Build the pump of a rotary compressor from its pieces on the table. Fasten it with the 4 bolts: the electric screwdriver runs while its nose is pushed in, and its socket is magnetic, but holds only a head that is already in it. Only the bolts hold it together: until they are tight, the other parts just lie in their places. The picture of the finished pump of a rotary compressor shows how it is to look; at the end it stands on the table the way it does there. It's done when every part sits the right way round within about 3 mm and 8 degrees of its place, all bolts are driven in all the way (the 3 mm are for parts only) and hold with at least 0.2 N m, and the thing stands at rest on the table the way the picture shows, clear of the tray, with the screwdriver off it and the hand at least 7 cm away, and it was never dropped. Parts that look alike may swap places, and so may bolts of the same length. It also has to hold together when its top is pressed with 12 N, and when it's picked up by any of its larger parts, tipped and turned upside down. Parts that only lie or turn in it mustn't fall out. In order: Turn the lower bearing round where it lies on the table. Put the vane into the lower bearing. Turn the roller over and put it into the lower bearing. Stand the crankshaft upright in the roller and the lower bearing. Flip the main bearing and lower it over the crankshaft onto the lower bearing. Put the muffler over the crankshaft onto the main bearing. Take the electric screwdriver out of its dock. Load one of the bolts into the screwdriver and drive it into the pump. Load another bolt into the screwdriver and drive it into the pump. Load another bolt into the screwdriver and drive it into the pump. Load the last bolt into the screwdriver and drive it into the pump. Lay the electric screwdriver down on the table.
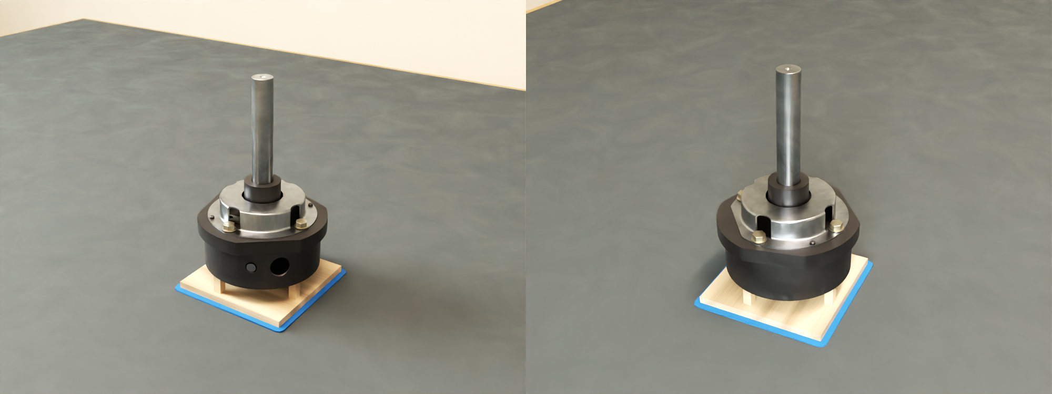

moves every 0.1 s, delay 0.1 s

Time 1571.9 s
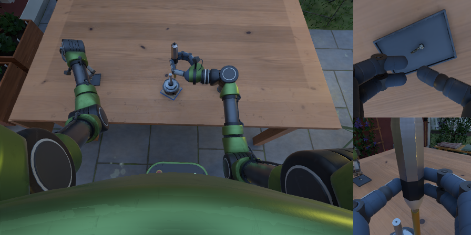C569 R505648375431511572572498569022t500481644i512520646m488520645e560652262 L384693389502600500411502546011t500514629i512486630m488487630e431636300

hold
hold
hold
hold
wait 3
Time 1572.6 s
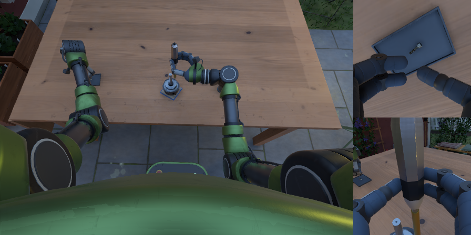C569 R505648375431511572572498569022t500481644i512520646m488520645e560652262 L384693389500600500414500552011t500514629i512486630m488487630e431637299

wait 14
Rt500523490
hold
hold
hold
hold
hold
hold
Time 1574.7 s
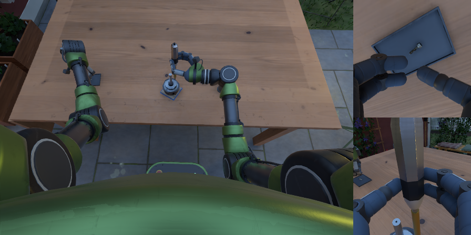C569 R505648375431511572572498569022t500481644i512520646m488520645e560652262 L384693390500600500414500552011t500514629i512486630m488487630e431637299

hold
hold
hold
hold
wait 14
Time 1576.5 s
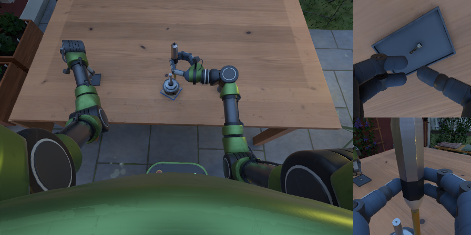C569 R505648375431511572572498569022t500481644i512520646m488520645e560652262 L384693390500600500414500552011t500514629i512486630m488487630e431637299

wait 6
R500501499499500500500
R500504499
R500506499
R500506498
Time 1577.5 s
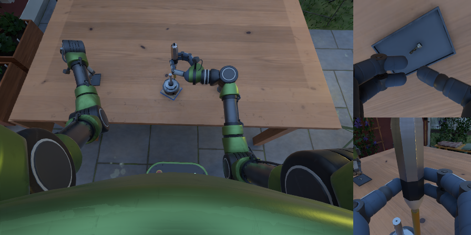C569 R505649375431512572572499569022t500481644i512520646m488520645e560652262 L384693390500600500414500552011t500514629i512486630m488487630e431637299

R500506498
R500505498
R501504499
R501504499
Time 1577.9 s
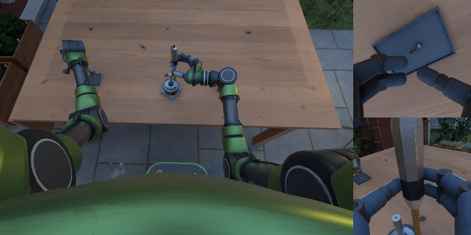C569 R504651375431512572572499569022t500481644i512520646m488520645e560652262 L384693390500600500414500552011t500514629i512486630m488487630e431637299

R501504499
R501505499
R501505499
R501505499
